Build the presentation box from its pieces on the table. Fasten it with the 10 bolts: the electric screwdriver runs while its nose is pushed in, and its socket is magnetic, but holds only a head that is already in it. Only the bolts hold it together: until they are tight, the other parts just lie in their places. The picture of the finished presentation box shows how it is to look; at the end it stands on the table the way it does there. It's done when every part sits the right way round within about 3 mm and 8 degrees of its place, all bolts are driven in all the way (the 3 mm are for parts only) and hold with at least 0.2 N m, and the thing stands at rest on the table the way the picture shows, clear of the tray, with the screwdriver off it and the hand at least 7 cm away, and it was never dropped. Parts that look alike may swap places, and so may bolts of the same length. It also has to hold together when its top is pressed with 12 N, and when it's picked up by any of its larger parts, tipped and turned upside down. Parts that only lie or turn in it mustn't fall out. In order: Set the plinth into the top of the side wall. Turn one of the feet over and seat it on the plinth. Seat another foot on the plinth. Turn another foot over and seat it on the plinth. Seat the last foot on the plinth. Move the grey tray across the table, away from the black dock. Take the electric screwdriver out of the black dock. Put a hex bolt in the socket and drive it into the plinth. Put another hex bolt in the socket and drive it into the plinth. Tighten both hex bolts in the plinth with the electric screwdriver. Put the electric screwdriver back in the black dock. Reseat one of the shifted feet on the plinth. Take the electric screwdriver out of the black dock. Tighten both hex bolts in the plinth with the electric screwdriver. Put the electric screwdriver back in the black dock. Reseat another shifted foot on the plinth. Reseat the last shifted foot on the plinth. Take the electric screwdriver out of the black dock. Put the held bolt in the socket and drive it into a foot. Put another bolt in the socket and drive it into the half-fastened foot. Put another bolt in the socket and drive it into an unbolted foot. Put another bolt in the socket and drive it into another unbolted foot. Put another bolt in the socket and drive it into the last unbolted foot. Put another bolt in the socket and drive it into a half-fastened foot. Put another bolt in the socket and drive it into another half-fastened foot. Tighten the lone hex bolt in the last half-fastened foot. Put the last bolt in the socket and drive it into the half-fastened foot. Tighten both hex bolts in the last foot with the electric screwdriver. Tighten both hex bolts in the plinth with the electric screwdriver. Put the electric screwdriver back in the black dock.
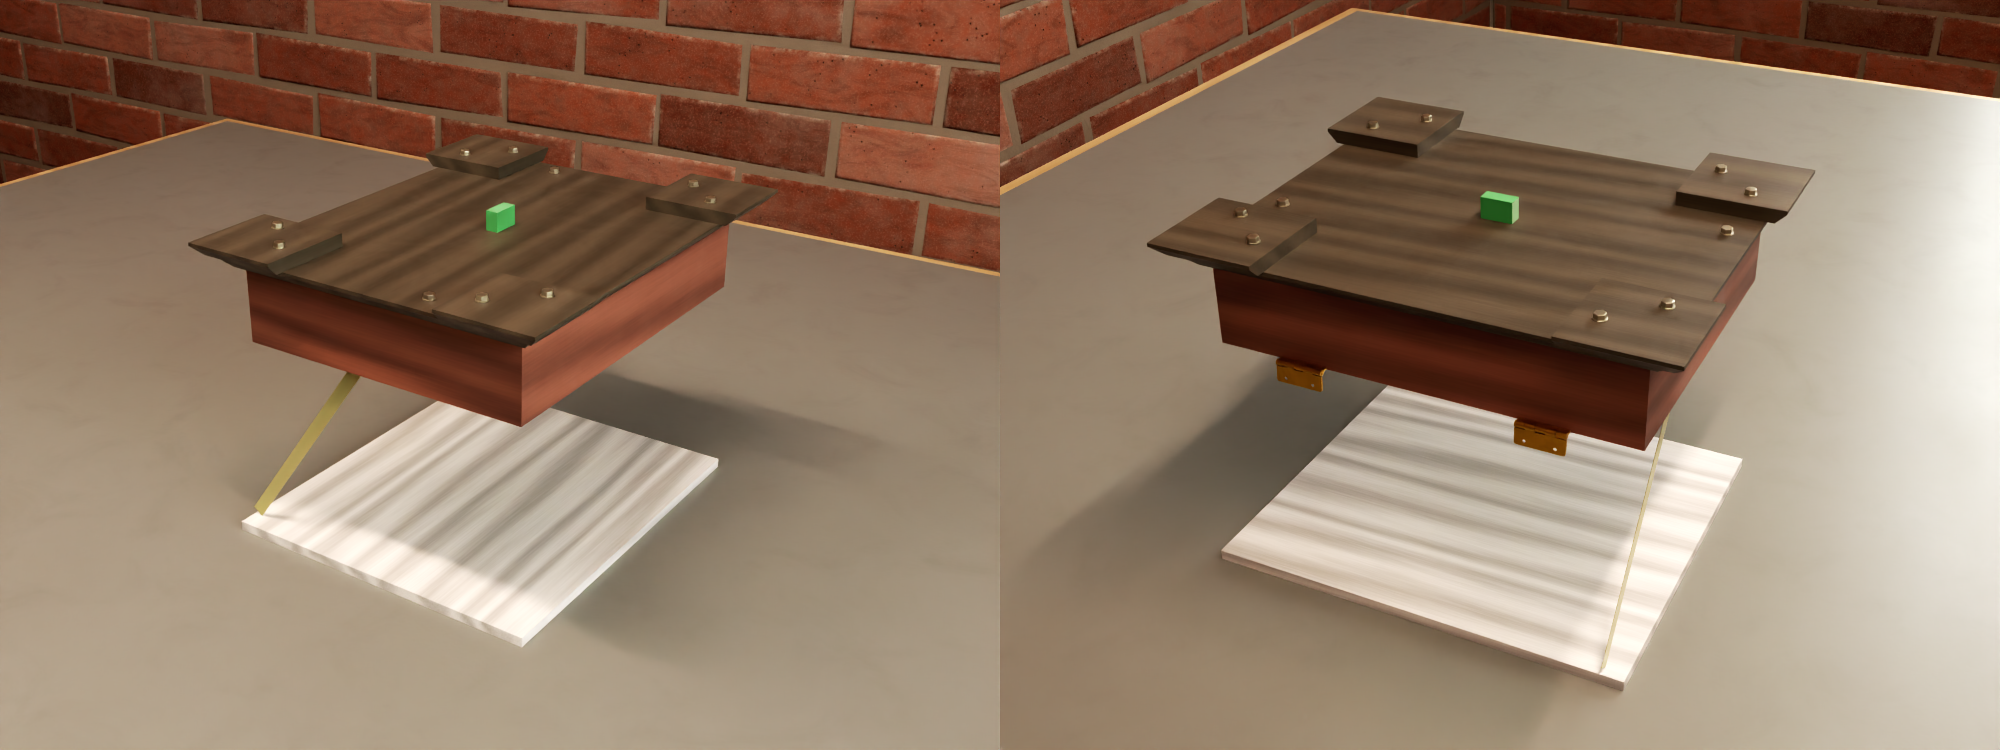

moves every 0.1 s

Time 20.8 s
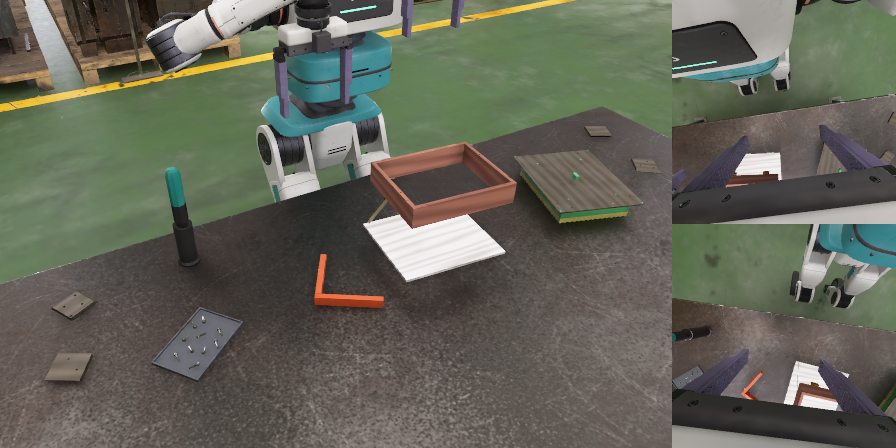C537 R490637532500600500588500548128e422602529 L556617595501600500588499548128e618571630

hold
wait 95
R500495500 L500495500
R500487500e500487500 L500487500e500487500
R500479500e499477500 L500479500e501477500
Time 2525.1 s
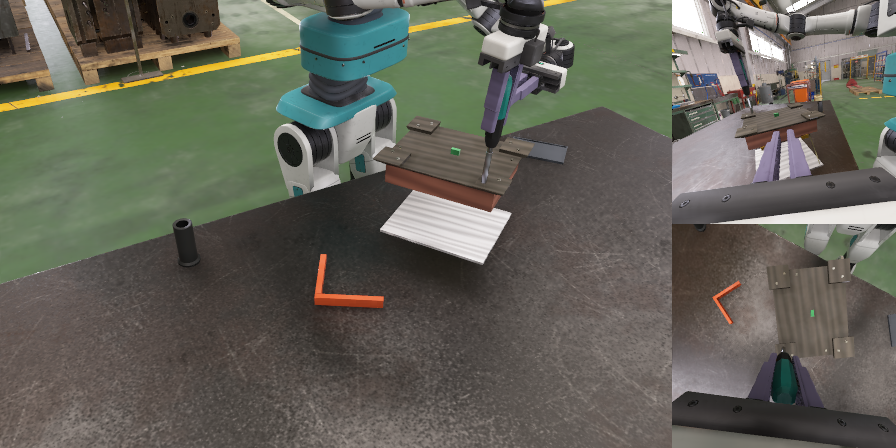C537 R571625489494600505569500572027e506572510 L596648565431514429428500569013e611637681

hold
hold
hold
hold
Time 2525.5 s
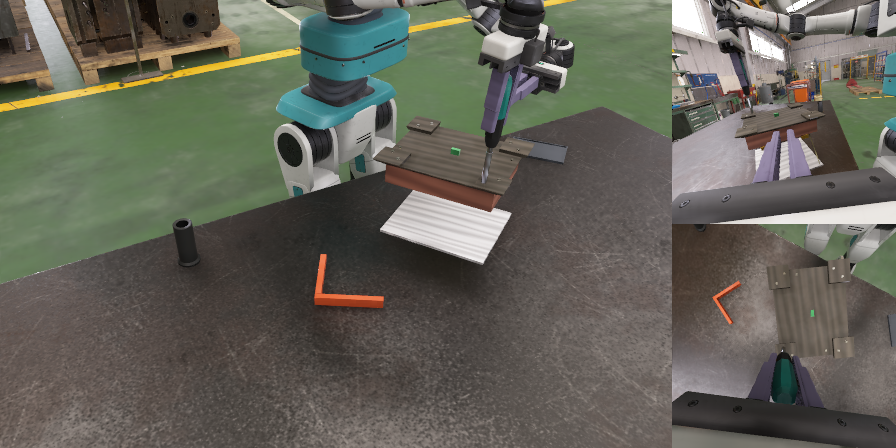C537 R571625489494600505569500572027e506571510 L596648565431514429428500569013e611637681

hold
hold
hold
hold
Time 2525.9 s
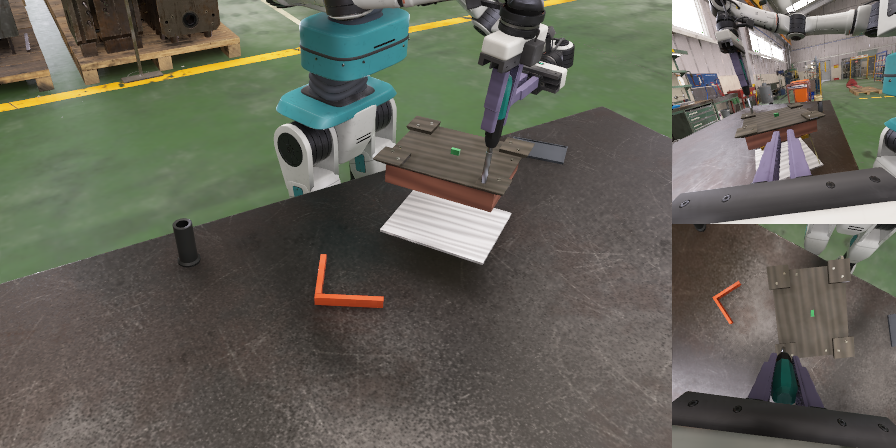C537 R571625489494600505569500572027e506571510 L596648565431514429428500569013e611637681

hold
hold
hold
hold
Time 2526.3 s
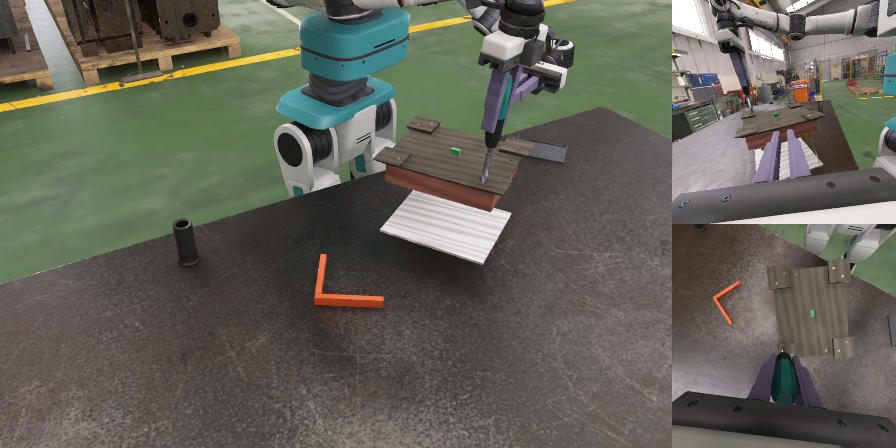C537 R571625489494600505569500572027e506571510 L596648565431514429428500569013e611637681

hold
hold
hold
hold
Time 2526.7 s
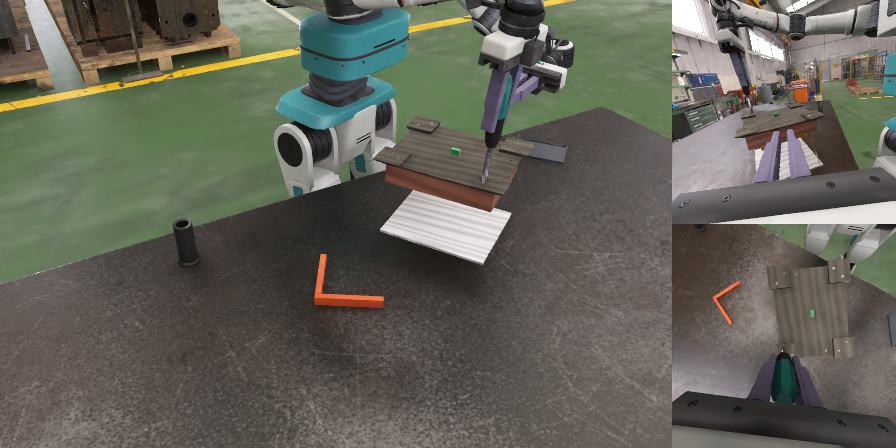C537 R571625489494600505569500572027e506571510 L596648565431514429428500569013e611637681

hold
hold
hold
hold
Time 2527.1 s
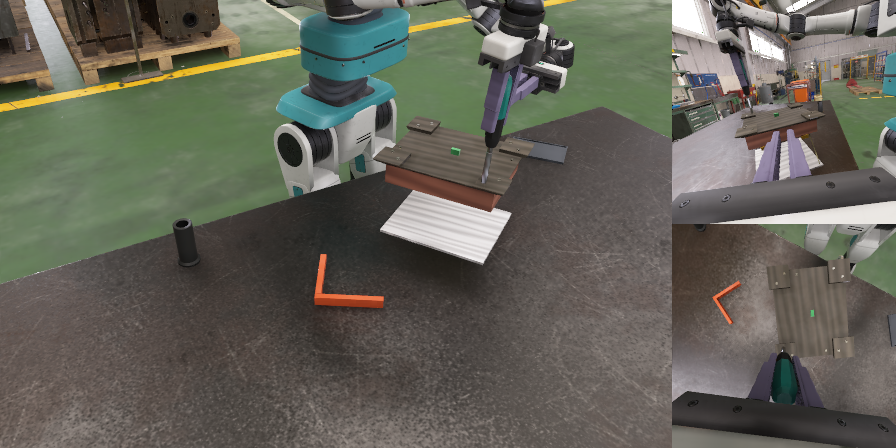C537 R571625489494600505569500572027e506571510 L596648565431514429428500569013e611637681

hold
hold
hold
hold
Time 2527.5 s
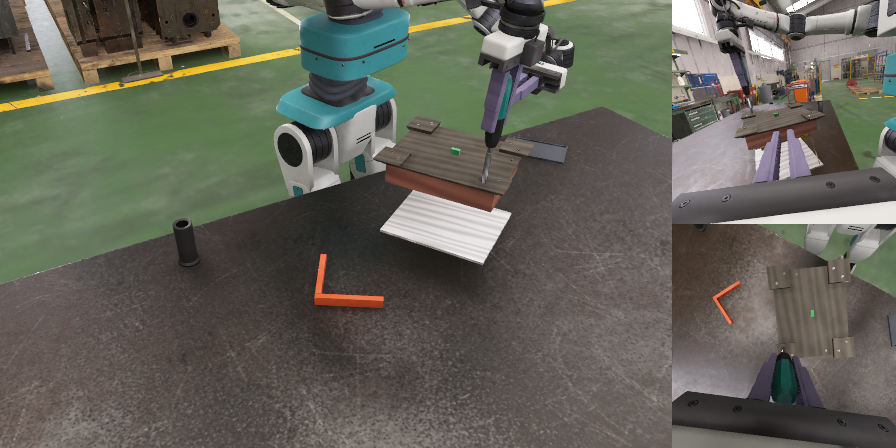C537 R571625489494600505569500572027e506571510 L596648565431514429428500569013e611637681

R500498499
R500497499
R500495499
R500492499
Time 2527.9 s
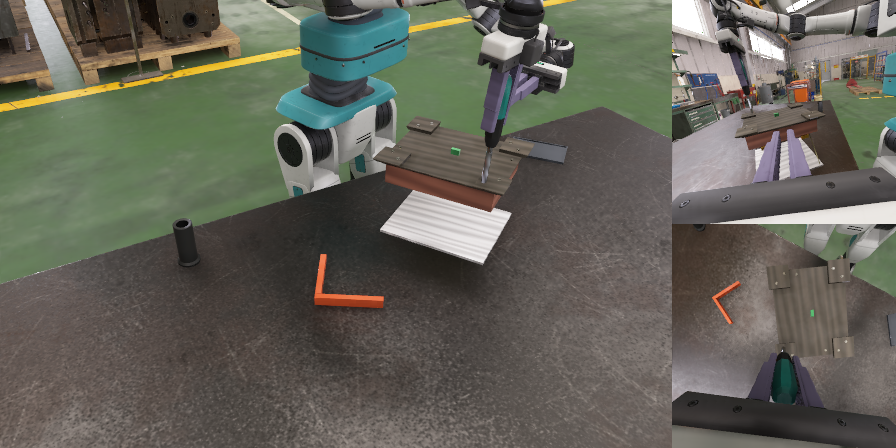C537 R571625489495600506569500572027e505571510 L596648565431514429428500569013e611637681

R501491499
R504495504500498500500
R509497510500497500500
R519497519500494500500
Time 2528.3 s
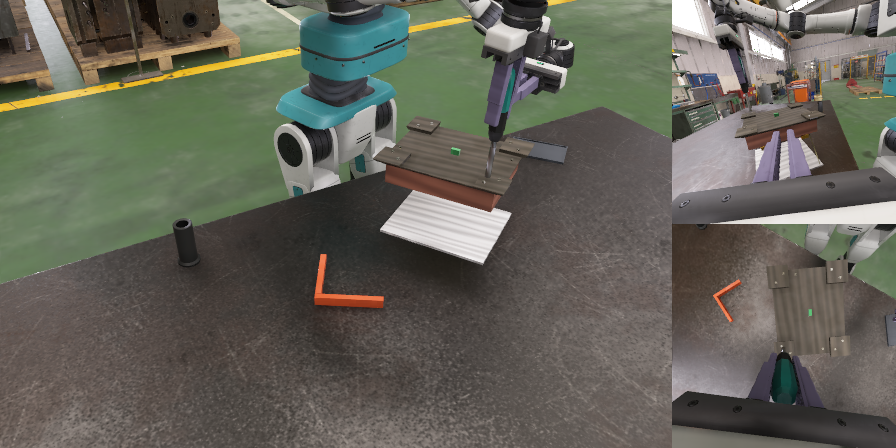C537 R573622490495600504568500574027e507570511 L596648565431514429428500569013e611637681

R528496528500491500500
R533498533500490500500
R534499534500489500500
R529500531500490500500
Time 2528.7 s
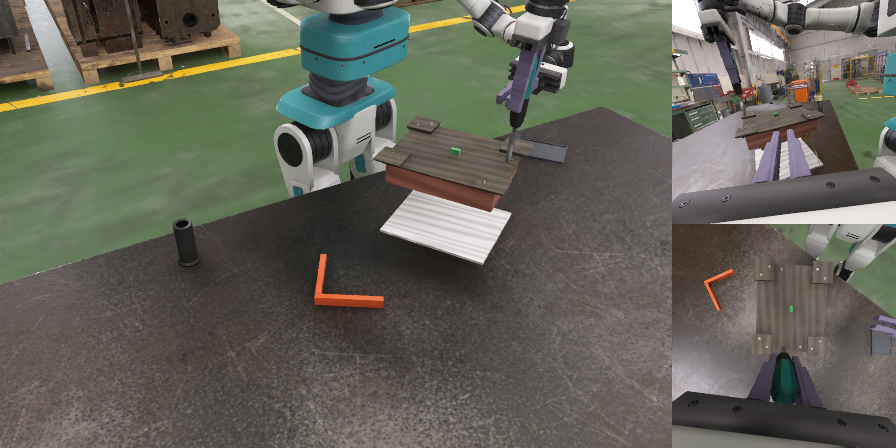C537 R587622504494600504556500583027e519569519 L596648565431514429428500569013e611637681

R523499525500493499500
R513501515500496499500
R505503506
R501505501500499500500
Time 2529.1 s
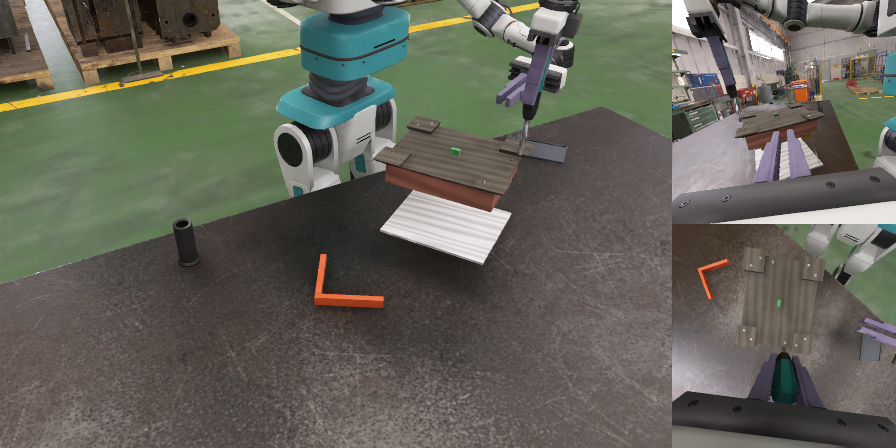C537 R593622511494600503549500587027e525569524 L596648565431514429428500569013e611637681

R500505500
R499505501
R499504501
R500502501
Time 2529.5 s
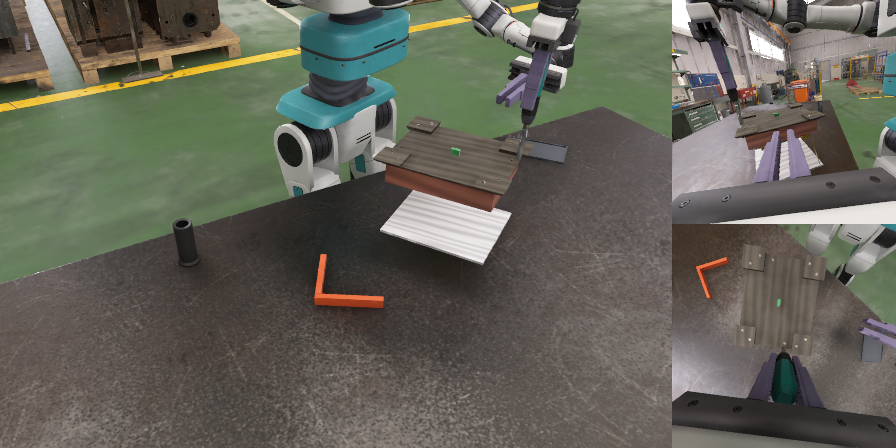C537 R593625511494600503549500587027e524571523 L596648565431514429428500569013e611637681

R500501501
hold
hold
hold
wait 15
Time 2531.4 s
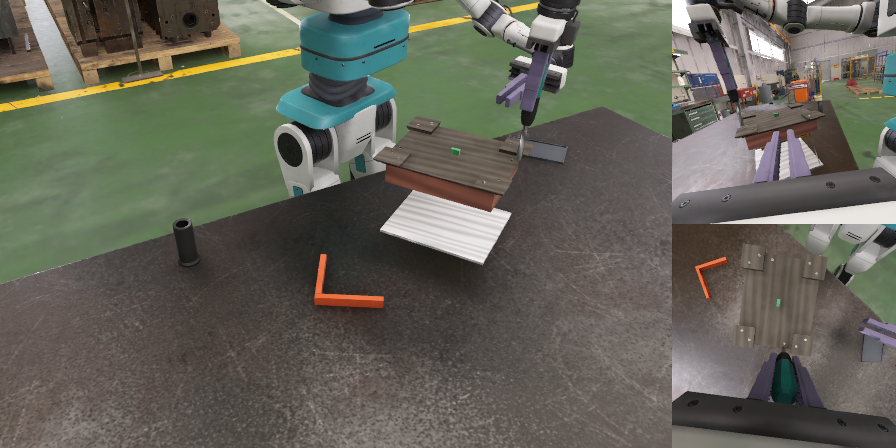C537 R593625511494600503549500587027e524571523 L596648565431514429428500569013e611637681

R498499501
R497500502
R496500503
R496500503
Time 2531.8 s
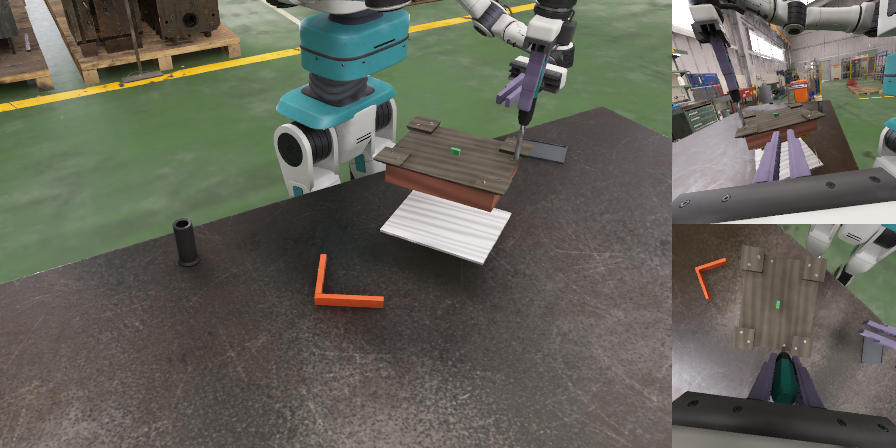C537 R592626512494600503549500587027e523571521 L596648565431514429428500569013e611637681

R497499502
R498499502
R498499501
hold
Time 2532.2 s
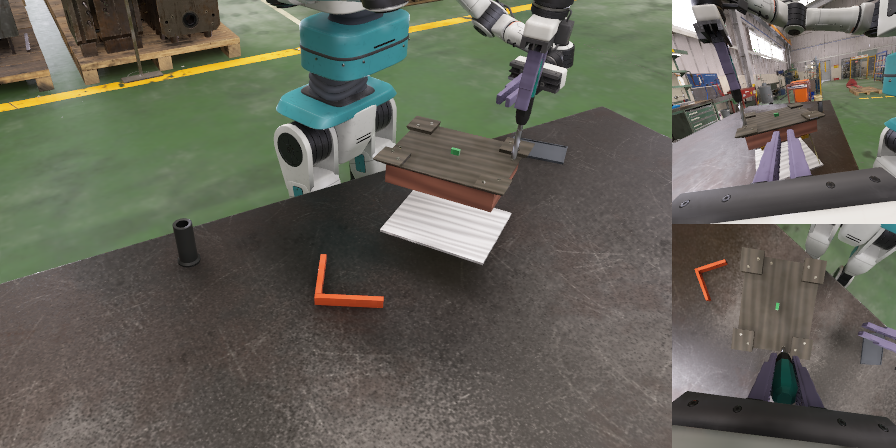C537 R591626513494600503549500587027e522571520 L596648565431514429428500569013e611637681

hold
hold
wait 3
R500500500
R501501500500508500500
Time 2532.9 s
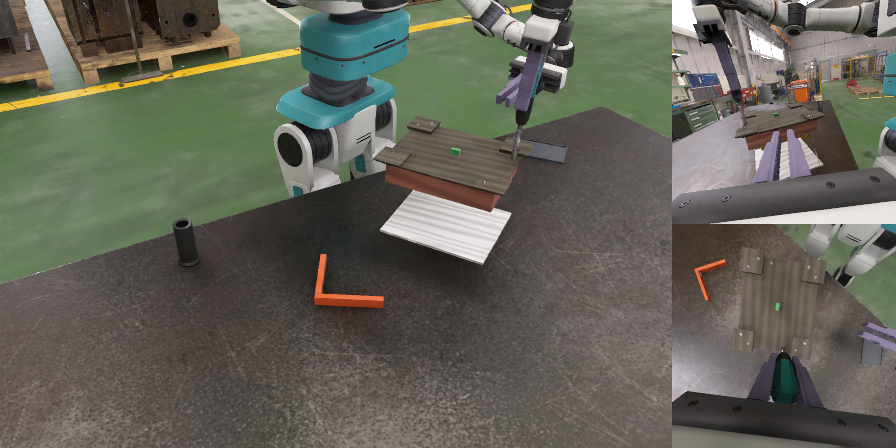C537 R591626513494600503550500586027e522571520 L596648565431514429428500569013e611637681

R501502500500521500500
R500502501500530500500
R500501501500533500500
R499501501500533500500
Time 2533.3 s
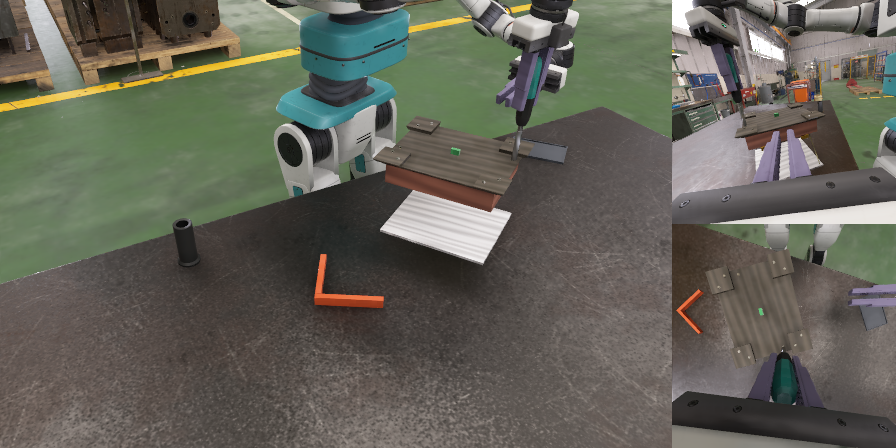C537 R592626513496600505583500556027e521572519 L596648565431514429428500569013e611637681

R499501500501532500500
R499502500501532500500e493498495
R499502500501533500500
R500501500500533500500
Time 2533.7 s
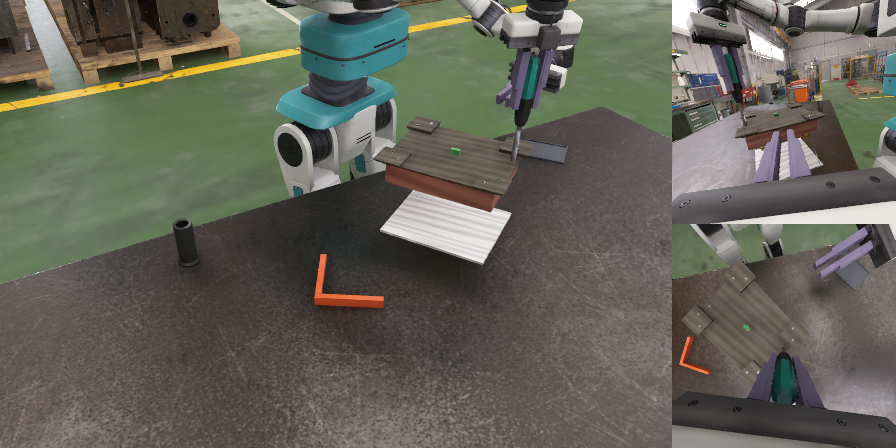C537 R591626513500600507600499509027e518571517 L596648565431514429428500569013e611637681

R501501499500533500500
R501502500500533500500
R501502500500533500500
R501501500501532500500
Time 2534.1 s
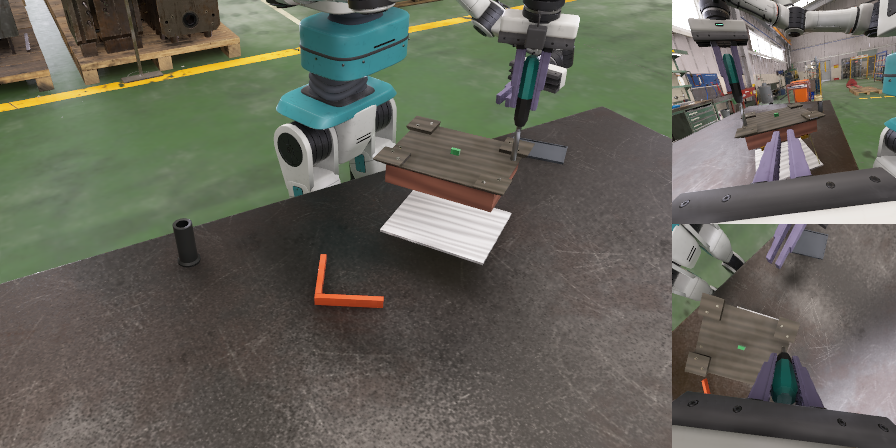C537 R591626512503600506591500459027e516571516 L596648565431514429428500569013e611637681

R500501500501532500500
R500502501500533500500
R500502501500533500500
R499502500501533500500
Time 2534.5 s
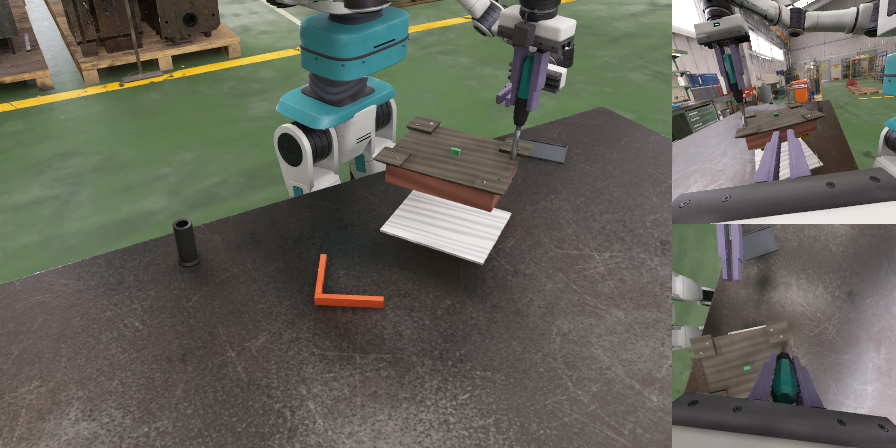C537 R591626513506600504560500420027e514570515 L596648565431514429428500569013e611637681

R499502499501533500500
R500502499500532500500
R500501500500532500500
R500501500500533500500
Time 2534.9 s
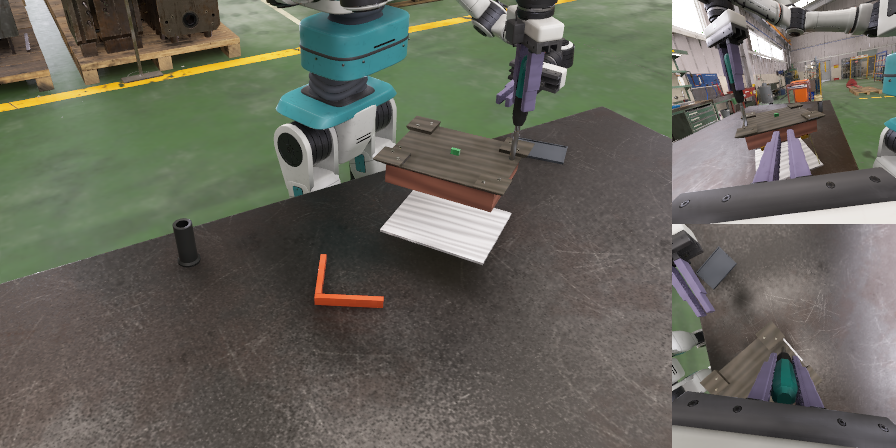C537 R591626513507600501514500401027e512569514 L596648565431514429428500569013e611637681

R501501500500533500500
R501502501500533500500e501494502
R501502501500533500500
R500501501500533500500
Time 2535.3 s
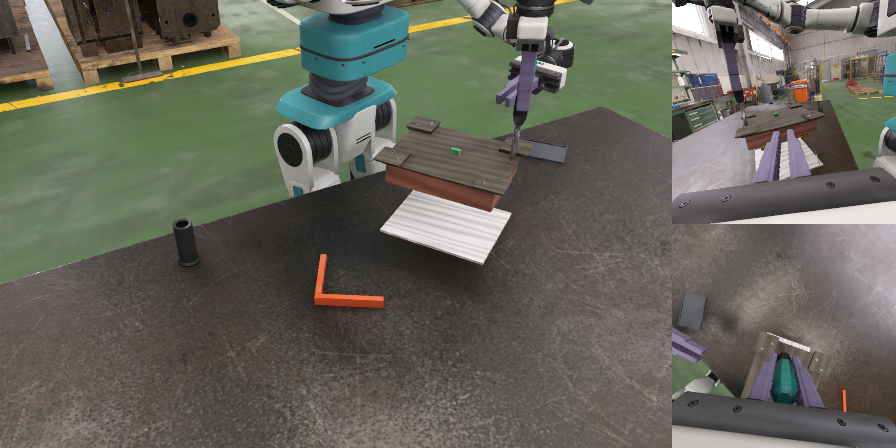C537 R591627513507600497464499407027e512567514 L596648565431514429428500569013e611637681

R500501501500532500500
R500501501501532500500
R500500500501533500500
R500500500501533500500
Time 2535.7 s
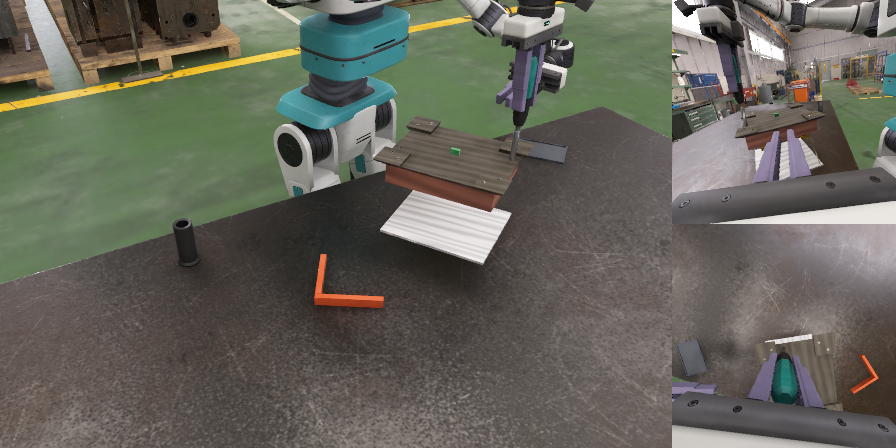C537 R591627513504600494423499436027e513566515 L596648565431514429428500569013e611637681

R501500500501533500500
R501500500501533500500
R501500501500533500500
R501500501500532499500
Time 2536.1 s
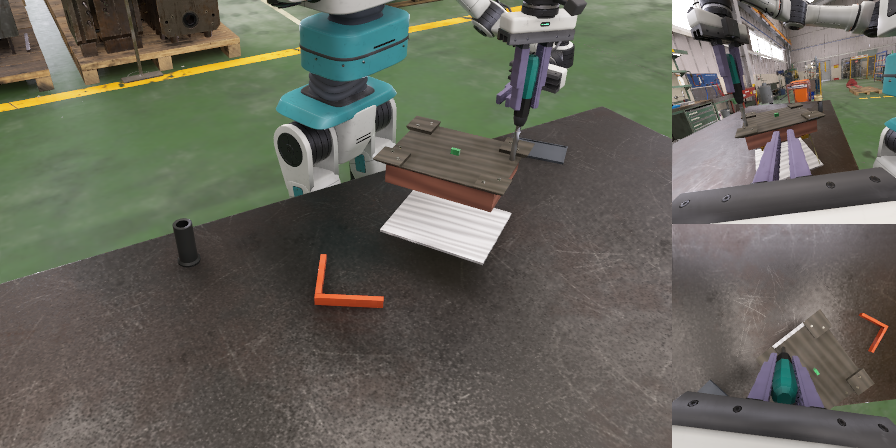C537 R591627513500600492402499481027e516565518 L596648565431514429428500569013e611637681

R501500501501532499500
R501500501501533499500
R501500501501533499500
R500500501501533499500
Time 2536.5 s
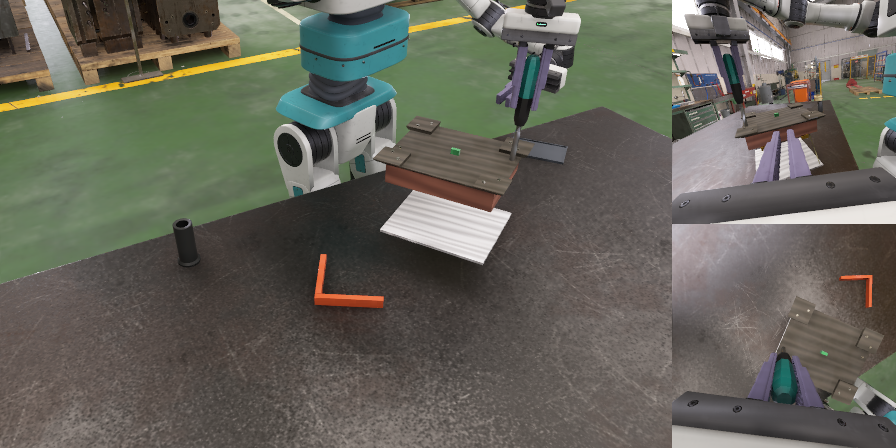C537 R591627513497600493405499531027e518565519 L596648565431514429428500569013e611637681

R500500501501533499500
R500500501500532499500
R501500501501532499500
R502500500501525499500
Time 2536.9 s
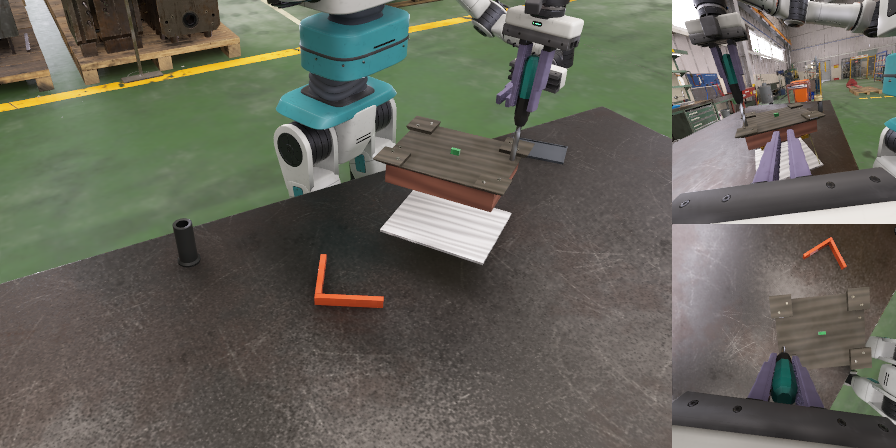C537 R591627513494600495431499572027e520565521 L596648565431514429428500569013e611637681

R502500501501512499500
hold
hold
hold
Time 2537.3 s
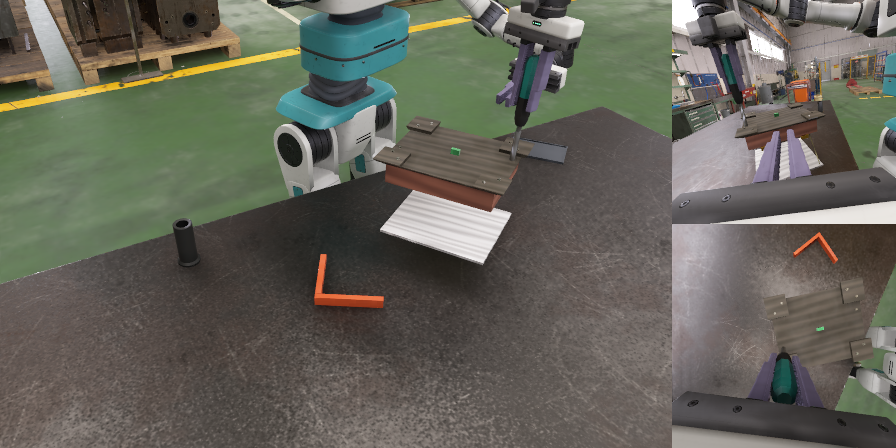C537 R591627513493600495435500576027e521565522 L596648565431514429428500569013e611637681

hold
hold
hold
hold
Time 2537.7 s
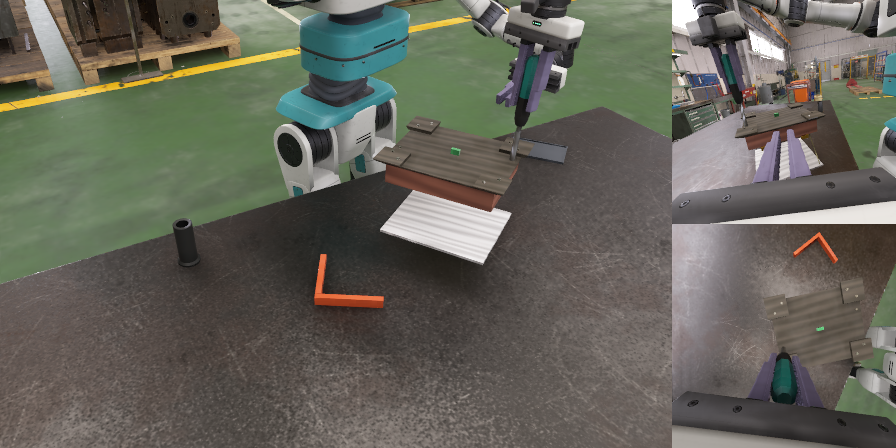C537 R591627513493600495435499576027e521565522 L596648565431514429428500569013e611637681

hold
R501500500501488499500
R501500500501467499500
R501499500501454499500
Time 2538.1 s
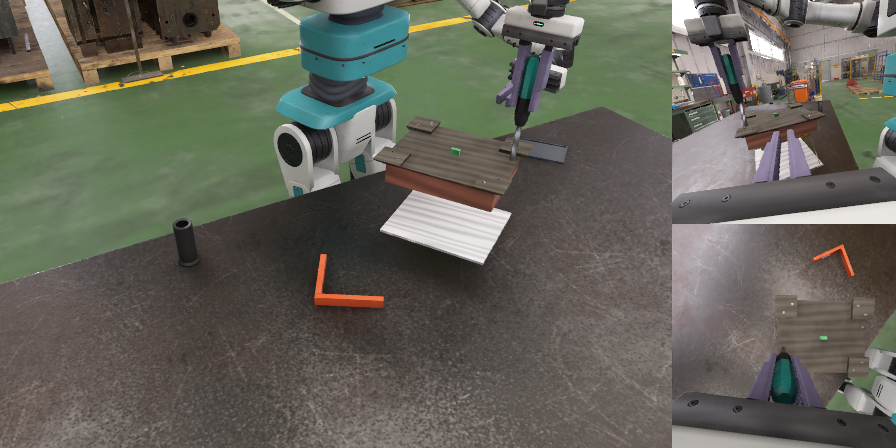C537 R591627513495600494414499551027e520565521 L596648565431514429428500569013e611637681

R501499501501450499500
R501500501501450499500
R501500501501450499500
R501500501501449499500e491500493
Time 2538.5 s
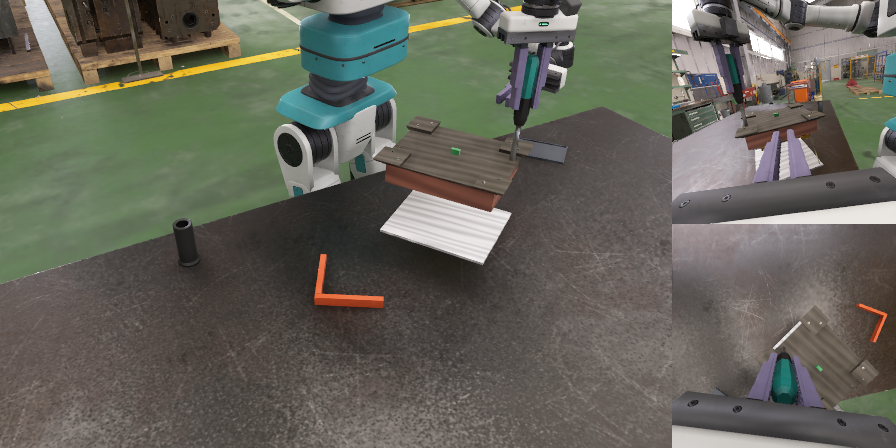C537 R591627513501600492403499477027e516566518 L596648565431514429428500569013e611637681

R501500501501449500500
R500500501501450500500
R500500501501450500500
R500500501501450500500
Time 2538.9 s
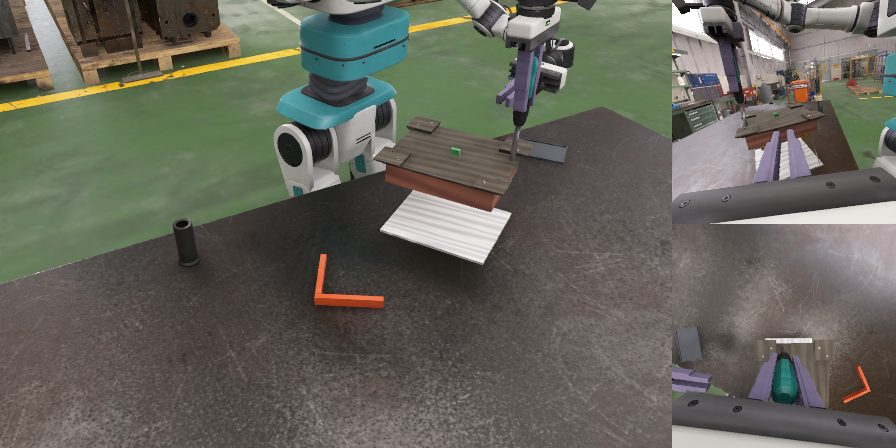C537 R591627513506600495446499416027e513567515 L596648565431514429428500569013e611637681

R499500501501450500500
R499500500501449500500
R499500500501449500500
R499500500500450500500
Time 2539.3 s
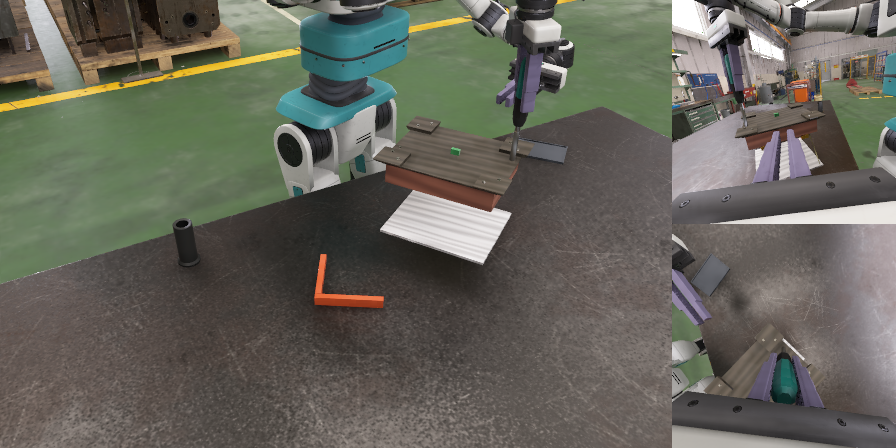C537 R591627513507600501521500402027e512569514 L596648565431514429428500569013e611637681

R500500500500450500500
R500501500500450501500
R500500500499450500500
R499500500499449500500
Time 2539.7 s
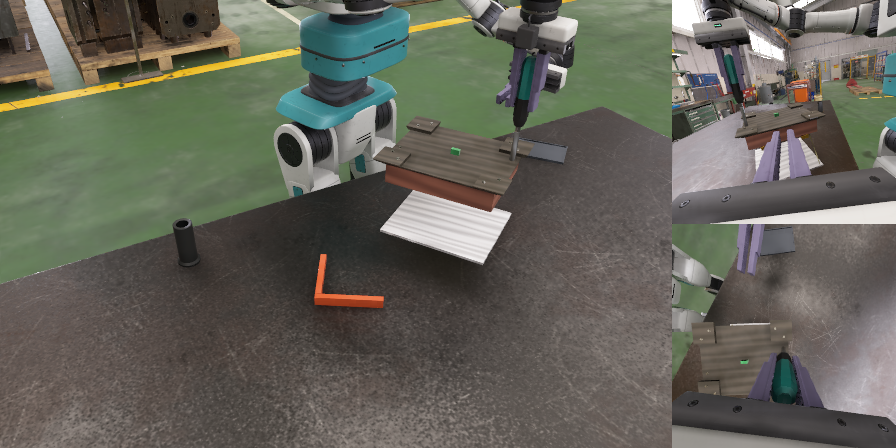C537 R591627513504600506583500444027e514571515 L596648565431514429428500569013e611637681

R499500499500449500500
R500500499500450500500
R500500499499450500500
R500500499499449500500
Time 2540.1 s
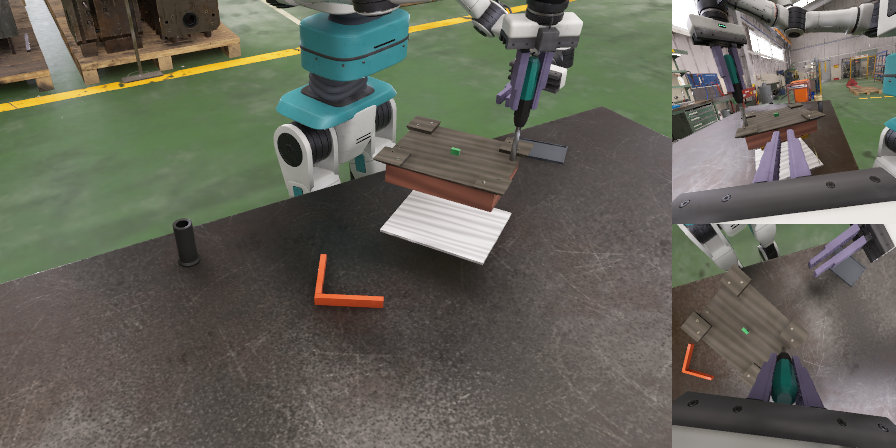C537 R591627513498600508598500518027e518572517 L596648565431514429428500569013e611637681

R500500499499449499500
R500500499499450499500
R501500499499450499500
R501500500499461500500
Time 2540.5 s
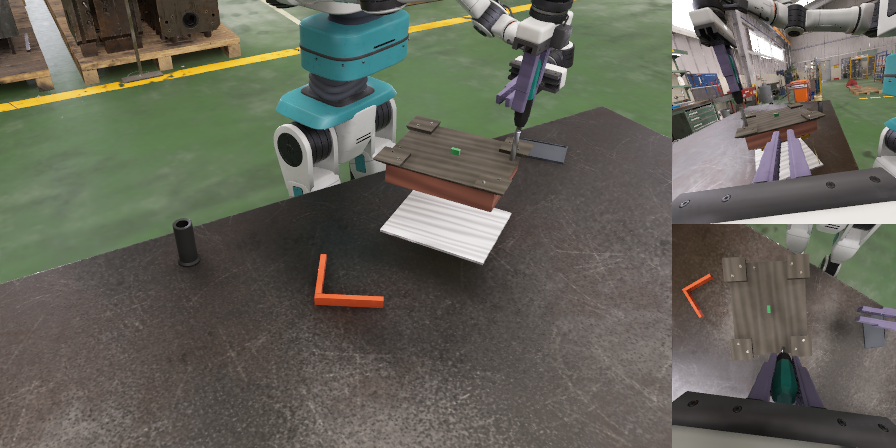C537 R591627513494600505560500580027e521572520 L596648565431514429428500569013e611637681

R502500500499481500500
hold
hold
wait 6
R501499499
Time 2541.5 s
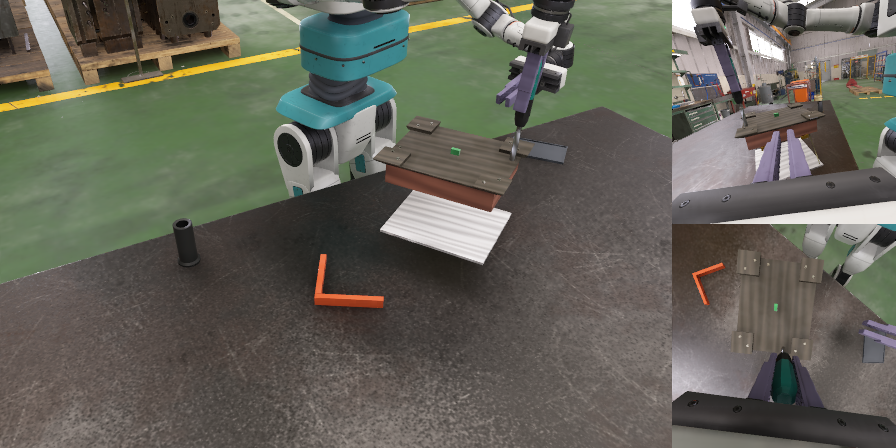C537 R591627513493600504552501585027e522572521 L596648565431514429428500569013e611637681

R501497499
R501494500
R501490500
R501488500
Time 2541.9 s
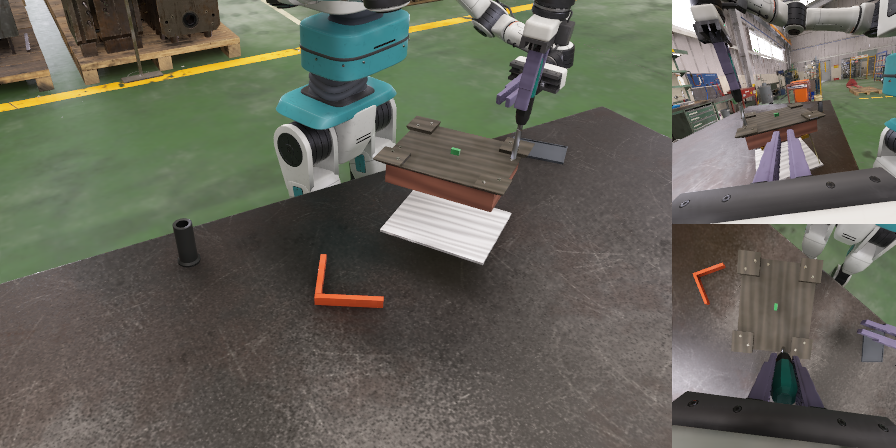C537 R591625513494600504552500585027e522571521 L596648565431514429428500569013e611637681

R499490501
R495493501
R488496500500499500500
R476498499501497500500
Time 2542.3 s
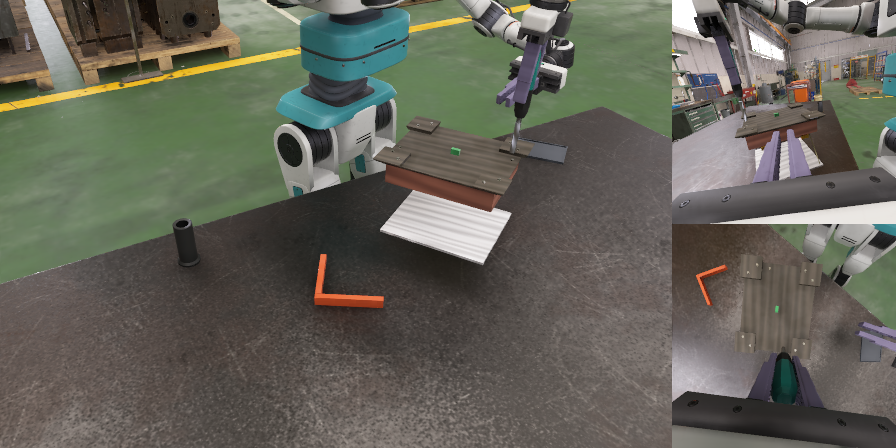C537 R589622513494600503551501586027e519570519 L596648565431514429428500569013e611637681

R462499498501495500500e461499474
R453500497501494500500
R449499496501494501500
R449498496501494501500
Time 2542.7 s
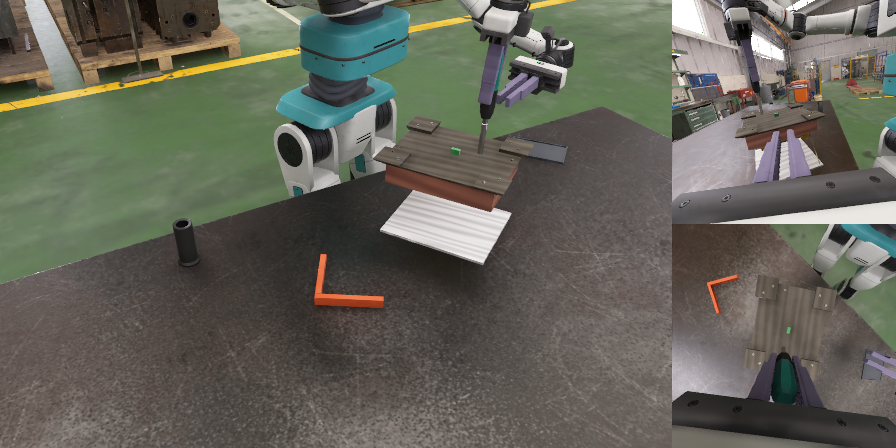C537 R570622512495600503544500590027e500570508 L596648565431514429428500569013e611637681

R449497497500494501500
R449498497500494501500
R451500497501493501500
R454501498501494501500
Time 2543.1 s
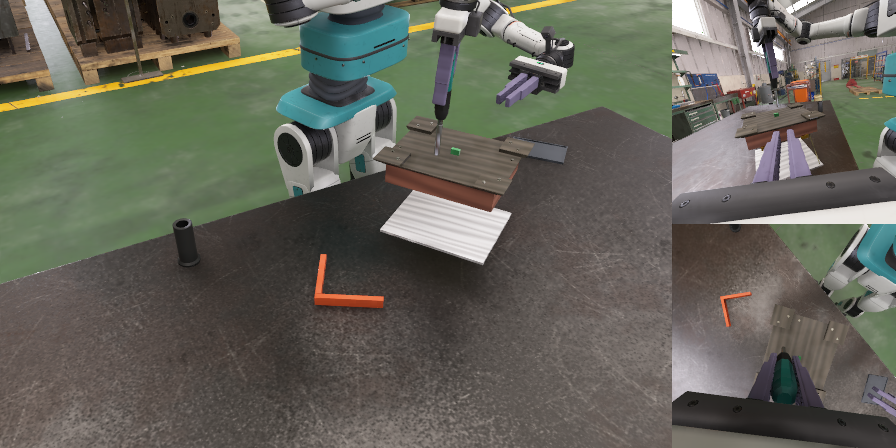C537 R548622510494600502535500594027e479572502 L596648565431514429428500569013e611637681

R459501499500495501500
R471501500
R486501500501498501500
hold
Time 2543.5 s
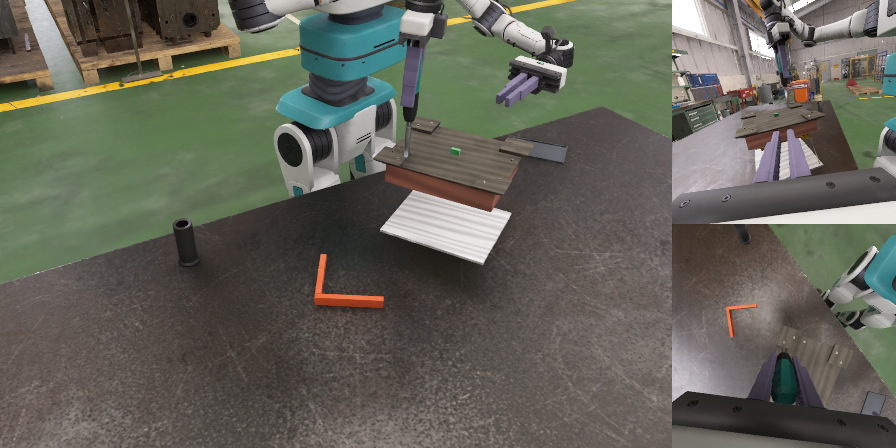C537 R535623510494600502530500595027e467574502 L596648565431514429428500569013e611637681

R500500500
R500501501
hold
hold
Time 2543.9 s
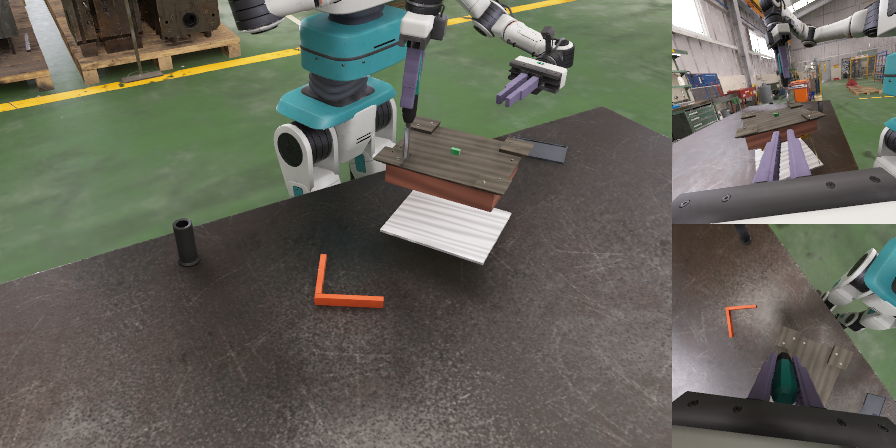C537 R535623510493600502530500595027e467575502 L596648565431514429428500569013e611637681

R500500501
hold
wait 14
R499499500
R497499500
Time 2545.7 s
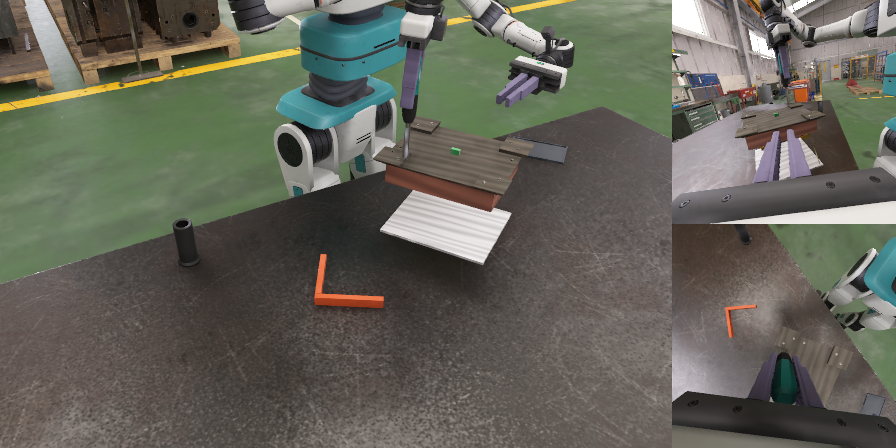C537 R535624510493600502530500595027e467575502 L596648565431514429428500569013e611637681

R496500500
R496500501
R495500501
R495499500
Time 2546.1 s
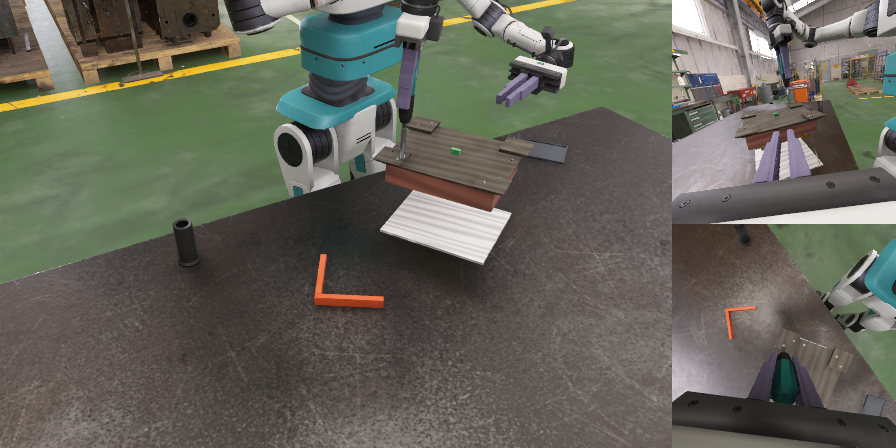C537 R533624511493600502530500595027e465575502 L596648565431514429428500569013e611637681

R497499500
hold
hold
hold
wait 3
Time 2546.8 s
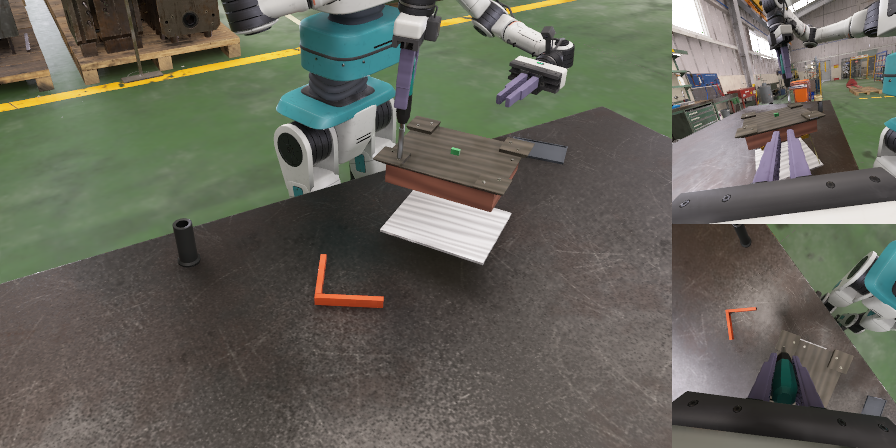C537 R532624511493600502530500595027e464575502 L596648565431514429428500569013e611637681

R500500500e498497501
R499501500
R500501500500509500500
R500501501500523500500
